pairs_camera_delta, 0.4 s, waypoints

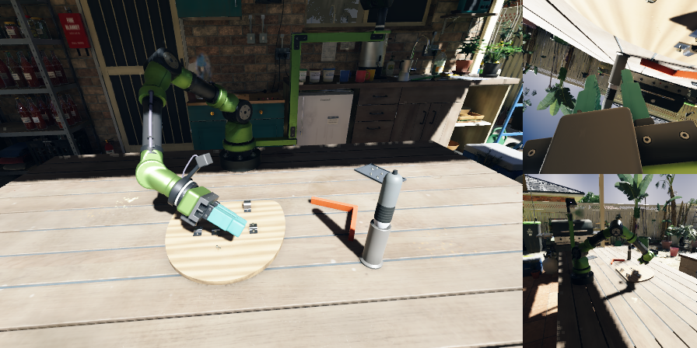R -49 111 510, 86 52 -2, 4 -2 100, 28. Camera 422, -2 -88 -47

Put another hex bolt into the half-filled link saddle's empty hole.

position x=-38 y=-18 z=+0 rotation rx=+16.2 ry=+8.1 rz=-4.8
